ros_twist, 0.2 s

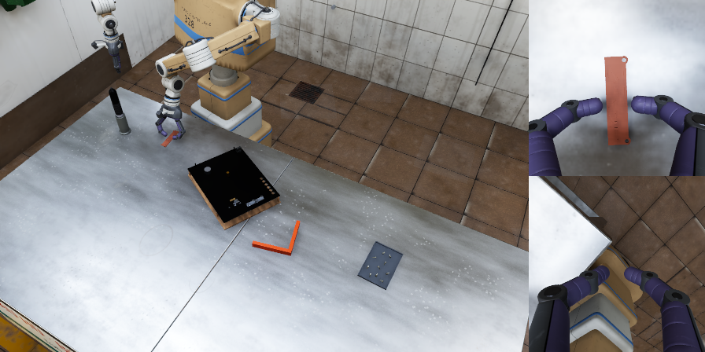R 313 -346 96, 2 -6 -100, -63 -77 4, 16, tips 0 -16 146, 0 16 147. L 416 89 10, 36 9 -93, 25 -97 0, 28, tips 0 22 130, 0 -22 130. Base. Camera 1167 1237 1270, -50 -43 -75, -65 76 0

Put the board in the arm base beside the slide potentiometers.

right_twist: {linear: {x: 0.000, y: 0.000, z: 0.000}, angular: {x: 0.00, y: 0.00, z: 0.00}}
right_gripper: {position: 0.016}
right_thumb: {thumb_x: 0.000, thumb_y: 0.000, thumb_z: 0.000}
right_index: {index_x: 0.000, index_y: 0.000, index_z: 0.000}
left_twist: {linear: {x: 0.000, y: 0.001, z: -0.008}, angular: {x: 0.00, y: 0.00, z: 0.00}}
left_gripper: {position: 0.028}
left_thumb: {thumb_x: 0.000, thumb_y: 0.000, thumb_z: 0.000}
left_index: {index_x: 0.000, index_y: 0.000, index_z: 0.000}
cmd_vel: {linear: {x: 0.000, y: 0.000}, angular: {z: 0.00}}
